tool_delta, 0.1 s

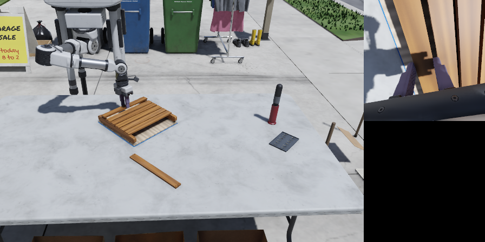R -296 896 1539, 5 100 -5, 72 -7 -69, 32. Base. Camera 1727, 1 54 84, 100 -2 0

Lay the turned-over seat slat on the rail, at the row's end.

R500500500500500501488 B500500500
